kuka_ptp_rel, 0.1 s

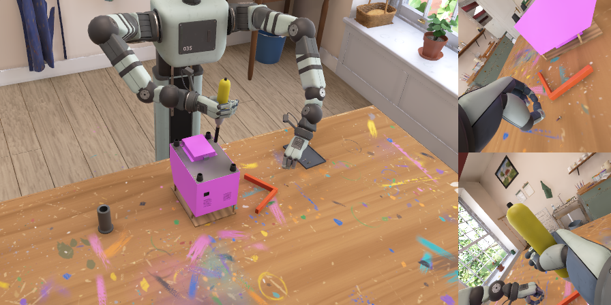R joints 123 33 27 102 -44 9 17, 580 -32 363, 2 100 -3, 100 -2 2, 0, tips 12 46 97, 17 38 103, 4 33 101, -10 36 101. L joints 108 18 12 71 -21 -20 -52, 618 164 88, -2 -10 -100, -67 74 -6, 0, tips 15 -32 88, 16 -46 89, 5 -36 60, -8 -33 54. Torso joints 720. Base. Camera 1753 -579 1218, -71 32 -63, 37 93 7

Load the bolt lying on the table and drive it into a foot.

R: GRIP(0.4)
L: PTP_REL {A1 -2.42, A2 -0.36, A3 -0.14, A4 -2.22, A5 -0.76, A6 0.13, A7 -1.24}
L: GRIP(3.5)
